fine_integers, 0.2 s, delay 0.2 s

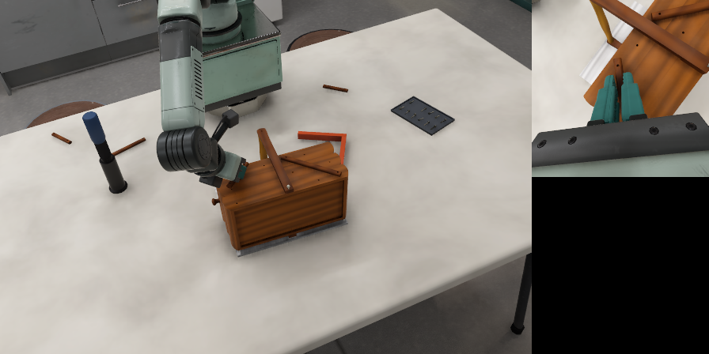R 487 -151 182, -40 47 -79, 77 64 0, 11. Camera 1240 -337 920, -67 22 -70, 38 92 -8
48728,-15124,18220,-10626,-22778,-3629,1069

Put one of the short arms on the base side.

48740,-15131,17838,-10648,-22790,-3617,0
